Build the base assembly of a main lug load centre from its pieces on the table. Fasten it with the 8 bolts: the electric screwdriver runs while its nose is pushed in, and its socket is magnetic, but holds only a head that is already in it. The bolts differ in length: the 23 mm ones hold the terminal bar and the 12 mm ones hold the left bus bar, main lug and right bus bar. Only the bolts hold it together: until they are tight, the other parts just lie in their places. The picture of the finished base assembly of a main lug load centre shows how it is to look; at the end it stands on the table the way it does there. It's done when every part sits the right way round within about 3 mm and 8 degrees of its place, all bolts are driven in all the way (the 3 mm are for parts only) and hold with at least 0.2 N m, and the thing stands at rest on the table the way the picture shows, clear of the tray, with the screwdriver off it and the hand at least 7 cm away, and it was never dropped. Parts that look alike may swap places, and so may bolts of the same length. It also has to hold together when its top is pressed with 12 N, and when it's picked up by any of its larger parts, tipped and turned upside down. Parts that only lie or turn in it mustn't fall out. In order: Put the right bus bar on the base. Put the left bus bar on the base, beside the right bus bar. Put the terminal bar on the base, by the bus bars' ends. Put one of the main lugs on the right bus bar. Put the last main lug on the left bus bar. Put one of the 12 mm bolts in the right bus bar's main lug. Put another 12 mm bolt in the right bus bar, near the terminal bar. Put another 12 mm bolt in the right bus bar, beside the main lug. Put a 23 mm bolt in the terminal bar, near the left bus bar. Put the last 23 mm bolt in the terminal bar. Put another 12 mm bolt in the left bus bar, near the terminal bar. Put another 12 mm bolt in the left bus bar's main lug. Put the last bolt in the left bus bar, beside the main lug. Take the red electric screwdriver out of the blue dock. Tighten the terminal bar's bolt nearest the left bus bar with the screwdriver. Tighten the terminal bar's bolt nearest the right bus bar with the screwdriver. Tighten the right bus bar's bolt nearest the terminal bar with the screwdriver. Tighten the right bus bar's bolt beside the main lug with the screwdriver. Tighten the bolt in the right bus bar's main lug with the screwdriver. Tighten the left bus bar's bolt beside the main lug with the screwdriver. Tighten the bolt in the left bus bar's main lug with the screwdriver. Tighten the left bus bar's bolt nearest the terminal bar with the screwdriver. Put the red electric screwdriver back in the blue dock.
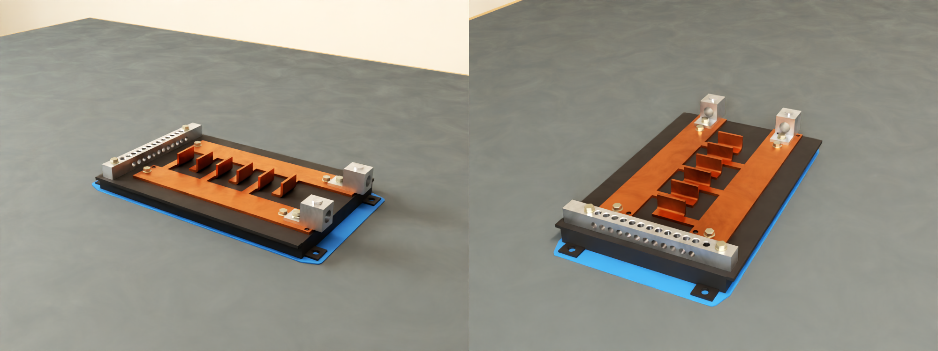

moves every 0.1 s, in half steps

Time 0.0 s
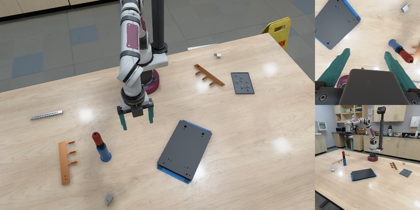C554 R481677358499600501404500471080

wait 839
R500498500
R500492500
R498486500500502500500
R492482498500506500500
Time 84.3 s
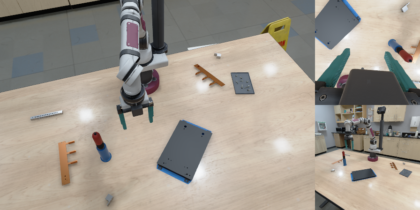C554 R481676358499600501404500471080

R481480493500514500492
R463484484500524500500
R446496476500536500487
R431516470499548498500
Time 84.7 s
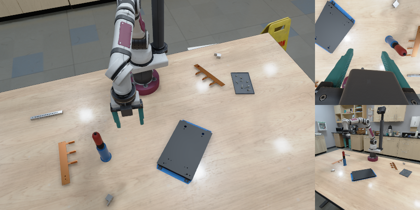C554 R474673355500600501401500488063

R421532470499554498492
R416542473498554500500
R415548477498554501492
R416552483498554500500
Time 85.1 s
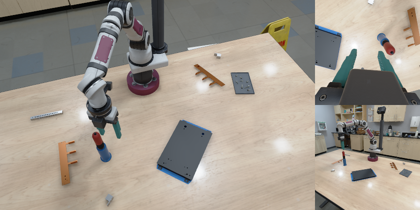C554 R456681349502600500404502528047

R415556487500552500492
R416558491500548502500
R418562492498546501494
R417566494498546501500
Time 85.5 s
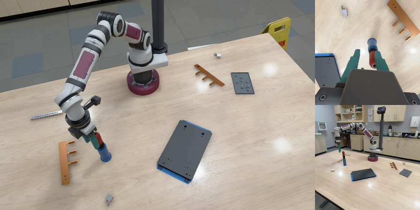C554 R438694347502600499421502561033

R420568498498544500493
R423570503498542500500
R426572508498540501495
R431576512498538501500
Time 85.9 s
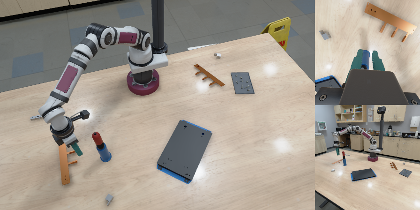C554 R421709348503600498444504583021

R439576513498536500495
R450572512500530502500
R460564511500522502500
R474556506500514502500
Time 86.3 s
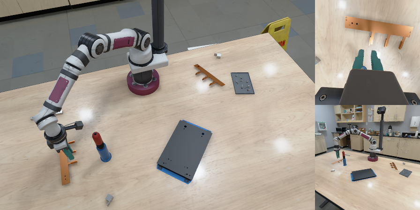C554 R410724351503600497464504593016

R485546500500508502500
R492534500
R498522501
R500510500
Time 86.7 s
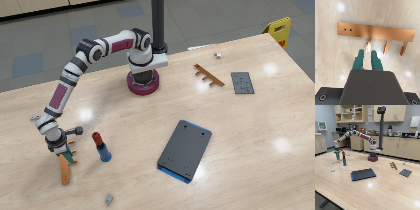C554 R408732351502600497467504594016

hold
hold
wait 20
R500502500
R498506500
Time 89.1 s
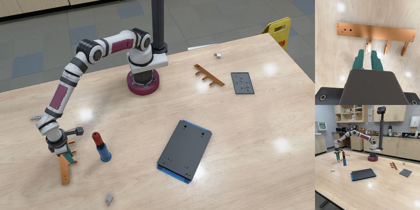C554 R408732351502600497467504594016

R499512498
R499520496
R501526496
R500528498
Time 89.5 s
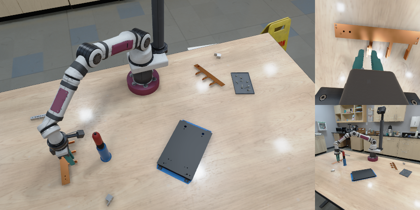C554 R408737350502600497467504594016

R500526500
R498518500
R500508500
hold
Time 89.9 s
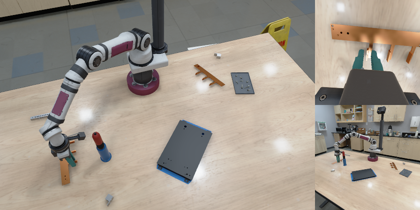C554 R408740350502600497467504594016

hold
R500500498
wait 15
R500500500500500500484
hold
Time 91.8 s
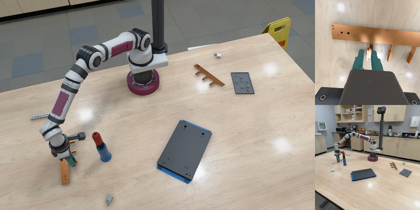C554 R408740350502600497467504594016

hold
hold
hold
hold
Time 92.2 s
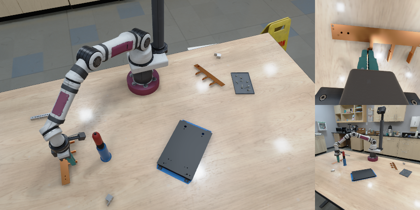C554 R408740350502600497467503594002

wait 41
R500498500
R498494500
R498486500
R499476498498500500500
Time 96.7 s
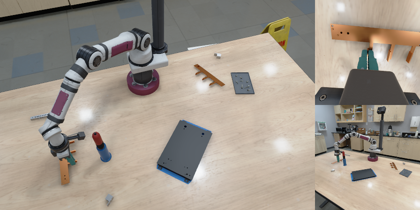C554 R408739350502600497467504594002

R497460495498500501500
R494448490495500505500
R493440486492500506500
R494436482490498506500
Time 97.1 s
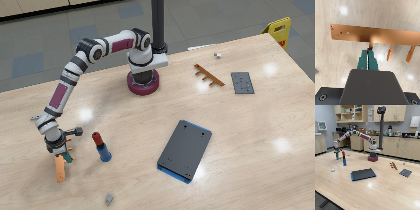C554 R407729348500600492467507594002

R508442477492492506500
R525450473494484507500
R552462474497474505500
R574474475499466504500
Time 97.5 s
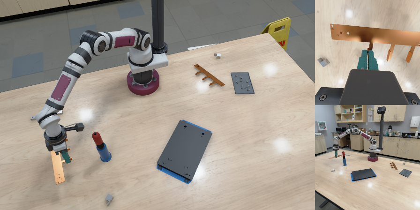C554 R413718343496599487456510589002

R592486478501460502500
R604496481504456501500
R607498486504452501500
R608498490504452501500
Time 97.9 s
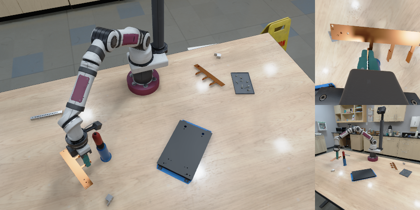C554 R434716339498599488430507571002

R607496494503452503500
R604498497503450503500
R606498506504450501500
R606502514504450501500
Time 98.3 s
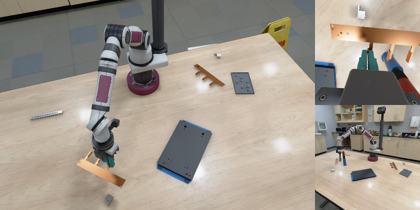C554 R457716338500600491409504541002

R605502518504450501500
R604502520504450501500
R605506524503448503500
R606510531503448503500
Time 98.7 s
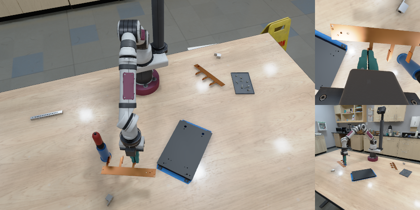C554 R476716341501600493400501509002

R603512534504448501500
R602512538504448501500
R596516543503446503500
R591520548503446503500
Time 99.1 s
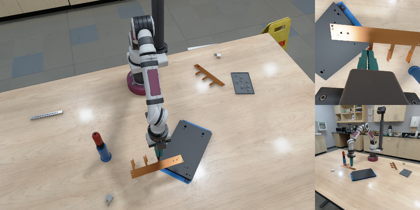C554 R501720350500600496407499464002

R587520555504444501500
R585520563504444501500
R580522566504446501500
R575524564504448501500
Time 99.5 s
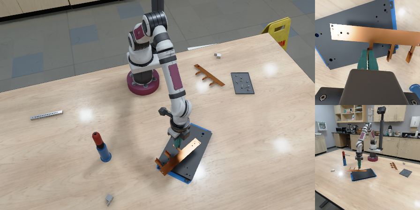C554 R520724363499600498429498430002

R564526557504454501500
R552532548502462500500
R536532536502474500500
R520528519500484500500
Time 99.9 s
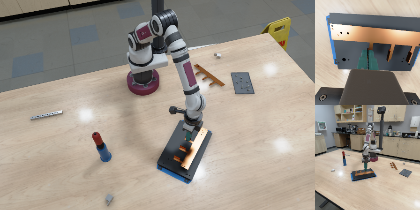C554 R531731373498600499452499412002

R508520508
R501514502
hold
hold
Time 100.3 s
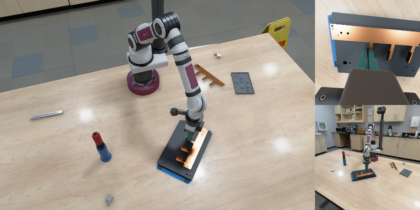C554 R532734374498600499454499411002

hold
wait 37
R502500500
R502502499498500500500
R500502498
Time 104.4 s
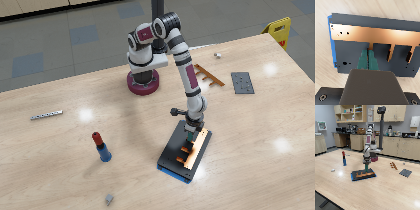C554 R533735374498600499454498411002

R498502500496500501500
R498502501
R500504502
R500506500
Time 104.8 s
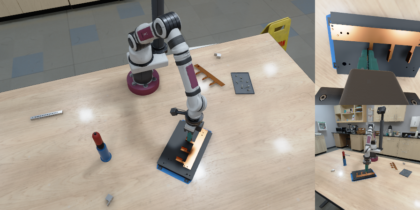C554 R532735374498600497454497411002

R500502498
hold
R502500500
hold
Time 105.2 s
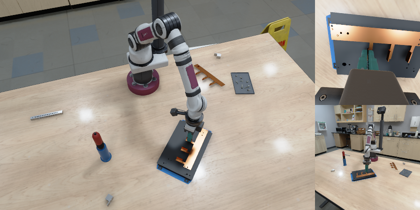C554 R532736374498600497454497411002

R500500502
hold
hold
R498500500
hold
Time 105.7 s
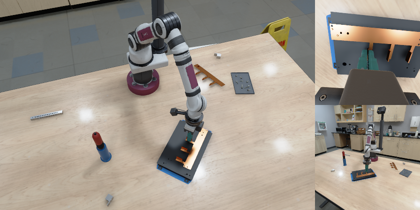C554 R532736374498600497454497411002

R499500498
R499500496
hold
R499502498
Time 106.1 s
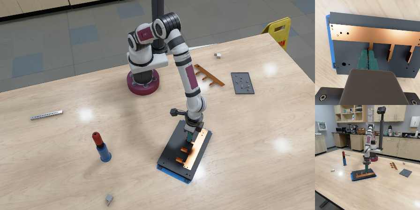C554 R532736374498600498454497411002

R500502498
R500504500
R500506500
R500504500
